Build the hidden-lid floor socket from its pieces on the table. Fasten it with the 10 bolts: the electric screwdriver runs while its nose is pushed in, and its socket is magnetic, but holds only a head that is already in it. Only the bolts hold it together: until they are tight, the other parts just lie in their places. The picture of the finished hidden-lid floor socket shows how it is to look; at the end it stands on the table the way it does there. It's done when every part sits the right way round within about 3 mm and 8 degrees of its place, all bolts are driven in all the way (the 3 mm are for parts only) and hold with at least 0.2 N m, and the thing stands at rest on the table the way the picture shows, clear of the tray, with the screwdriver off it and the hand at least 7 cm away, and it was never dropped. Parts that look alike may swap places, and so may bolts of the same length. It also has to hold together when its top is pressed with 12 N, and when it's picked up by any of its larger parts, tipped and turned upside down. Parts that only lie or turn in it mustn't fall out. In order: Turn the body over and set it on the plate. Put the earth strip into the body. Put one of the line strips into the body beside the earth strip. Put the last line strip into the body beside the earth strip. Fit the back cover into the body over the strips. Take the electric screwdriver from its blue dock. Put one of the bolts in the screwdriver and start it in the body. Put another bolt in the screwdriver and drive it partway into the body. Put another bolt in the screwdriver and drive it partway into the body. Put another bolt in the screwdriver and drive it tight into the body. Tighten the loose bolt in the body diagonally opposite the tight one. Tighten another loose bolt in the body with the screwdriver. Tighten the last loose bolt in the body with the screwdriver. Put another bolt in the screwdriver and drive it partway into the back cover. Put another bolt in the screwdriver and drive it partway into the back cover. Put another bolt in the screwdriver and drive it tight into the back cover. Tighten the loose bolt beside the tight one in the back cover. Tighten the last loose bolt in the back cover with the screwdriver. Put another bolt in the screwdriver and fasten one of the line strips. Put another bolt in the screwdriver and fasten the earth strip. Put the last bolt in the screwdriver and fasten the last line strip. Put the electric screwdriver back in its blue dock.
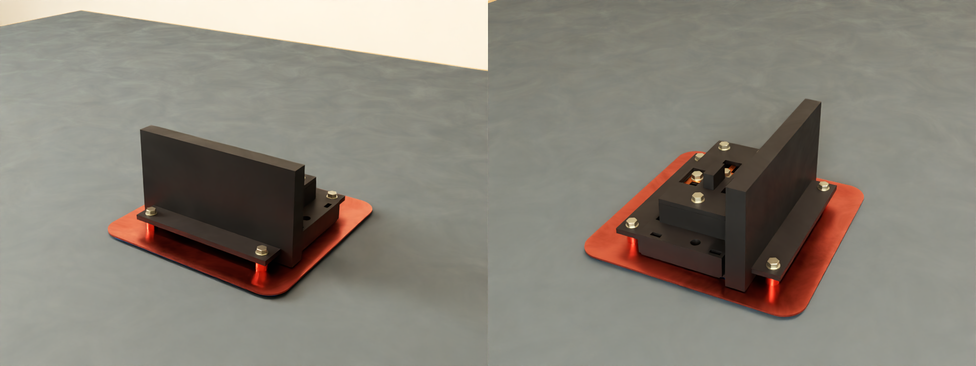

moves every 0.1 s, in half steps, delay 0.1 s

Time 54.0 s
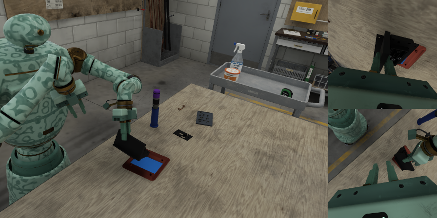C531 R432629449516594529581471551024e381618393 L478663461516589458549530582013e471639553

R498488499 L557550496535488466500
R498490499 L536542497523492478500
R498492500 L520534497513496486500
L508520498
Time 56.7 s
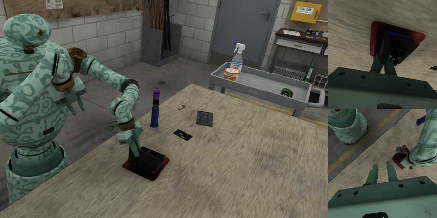C531 R431626449516594529581471551024e380615393 L490679459539590481545499589013e469639540

L498510500
L498510500
L498506500
L498504500
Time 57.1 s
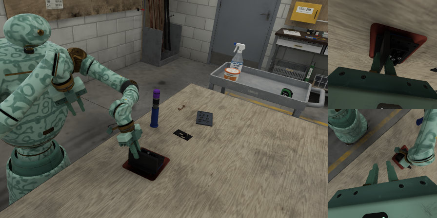C531 R431626449516594529581471551024e380615393 L490681459540590482545499589013e468641540

L499504502
hold
hold
L500500500
hold
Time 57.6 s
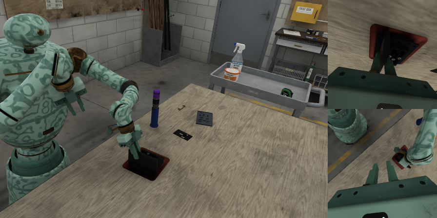C531 R431626449516594529581471551024e380615393 L489682459540590481545499589013e468641540

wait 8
L500498500
L500498502
L500498502500502498500
L500498500
hold
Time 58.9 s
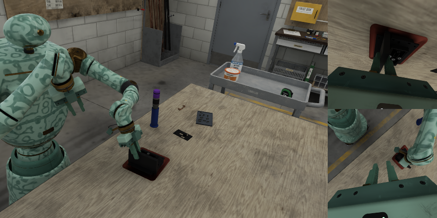C531 R431626449516594529581471551024e380615393 L490682459539590481545499589013e468641540

L500500500
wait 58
L500500500500500500520
hold
hold
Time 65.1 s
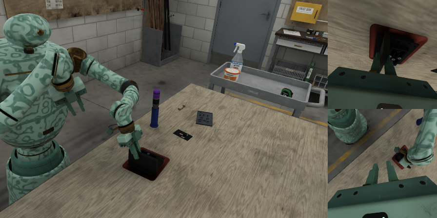C531 R431626449516594529581471551024e380615393 L490682459539590481545499589013e468641540

hold
hold
L497492503
L493482506
L489464507
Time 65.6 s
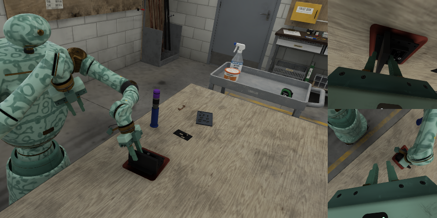C531 R431626449516594529581471551024e380615393 L489682459539590481546499589033e468641540

L486448508
L486432510
L488418509
L494406508
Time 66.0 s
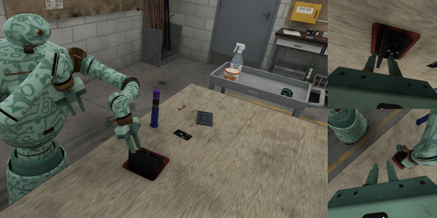C531 R431626449516594529581471551024e380615393 L487671461539590481546499589033e470636541

L497398505e512440491
L497394503500500500500
L496396501
L498398499
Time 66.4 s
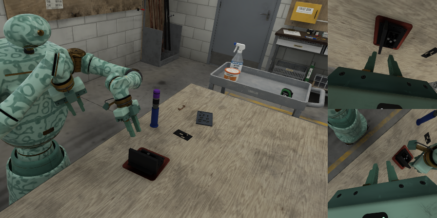C531 R431626449516594529581471551024e380615393 L486650462540590481546499589033e473623540

L500400498
L501408498e494436485
L501418498
L500438498
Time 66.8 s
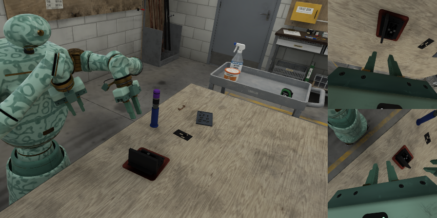C531 R431626449516594529581471551024e380615393 L486629462539590481546499589033e472607537

L498456500
L499478502
hold
hold
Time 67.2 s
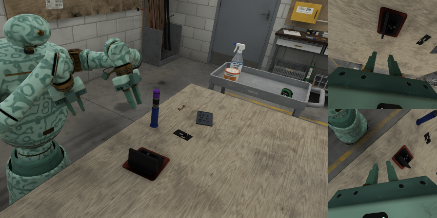C531 R431626449516594529581471551024e380615393 L486619462539590481546499589033e471600536

L500498500
hold
B500501500
B500505500
B500512500
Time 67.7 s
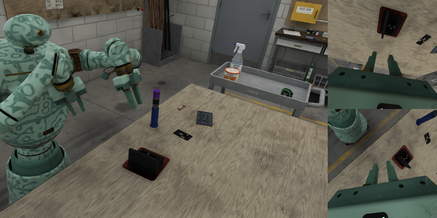C531 R431626449516594529581471551024e381615393 L486619462539590481546499589033e471600536

B500520500
B500528500
B500535500
B500540500
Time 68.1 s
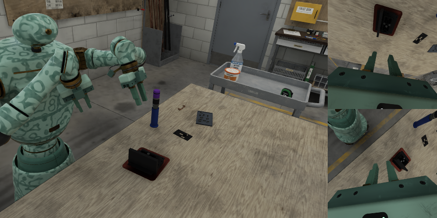C531 R437626457516594529581470551024e385615400 L492619470539590481546499589033e476600543

B500547500
B500553500
B500558500
B500561500
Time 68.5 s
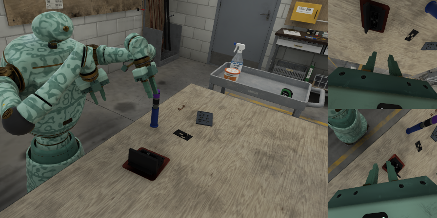C531 R448626475516594529581470551024e396615416 L503619488539590481546499589033e486600560

B500564500
B500566500
B500567500
B499567501
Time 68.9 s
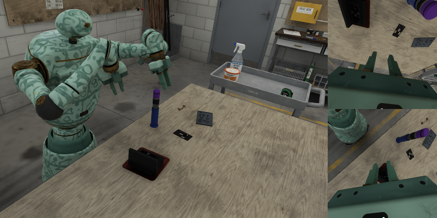C531 R461626496516594529581471551024e410615440 L516619508539590481546499589033e501600583

B499567500
B500564500
B500562500
B500558500
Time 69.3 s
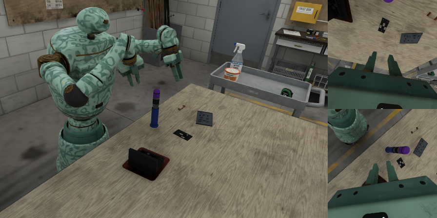C531 R476626520516594529581471551024e426615464 L531619533539590481546499589033e516600608

B500553500
B500548500
B500542500
B500536501
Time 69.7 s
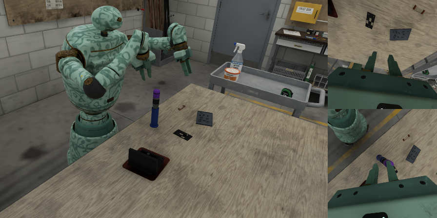C531 R490626542516594529581471551024e438615484 L545619555539590481546499589033e529600627

B500529500
B500521500
B500514500
B500506500
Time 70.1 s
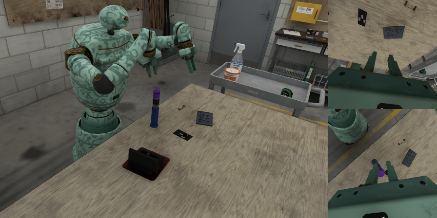C531 R496626552516594529581471551024e445615495 L551619565539590481546499589033e536600639

hold
hold
hold
hold
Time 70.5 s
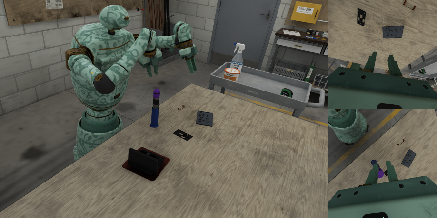C531 R497626552516594529581471551024e446615496 L552619565539590481546499589033e537600640

hold
hold
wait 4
L499500502500500500540
L496510507500500502540
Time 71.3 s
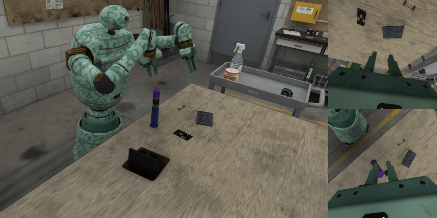C531 R497626552516594529581471551024e446615496 L552619565539590481546499589033e537600640

L493526514503502503530
L490546527506504507500
L487564538507504511500
L487578545508504514500
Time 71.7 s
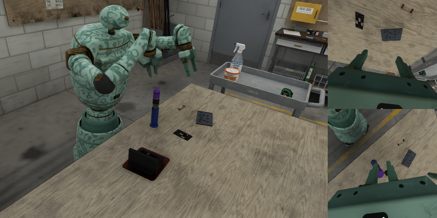C531 R497626552516594529581471551024e446615496 L550625568537591482547498588080e538603643

L486588549510504514500e510556541
L484592552510506516500
L484592552510506516500
L482592552510506516500
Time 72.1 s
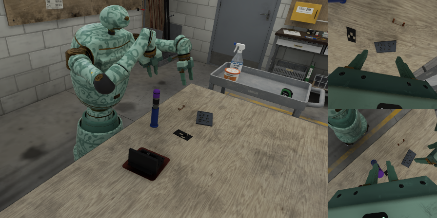C531 R497626552516594529581471551024e446615496 L548641577528595486550498587080e540614652

L482592550510506516500e496560542
L482592552510506516500
L482588552510506514500
L484582550508506514500
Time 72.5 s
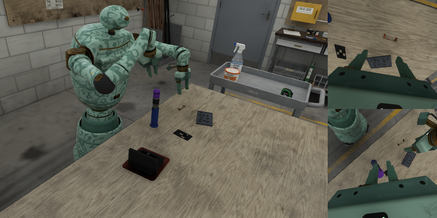C531 R497626552516594529581471551024e446615496 L544664589515599493555498584080e539626662

L486572543507504513500e484546535
L489548530504502509500
L492524517
L496512509502502501500
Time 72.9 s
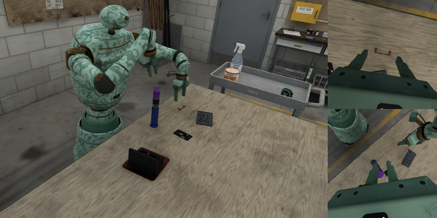C531 R497626552516594529581471551024e446615496 L541678598506600498557498582080e536635670

L499506504
L499504502
hold
hold
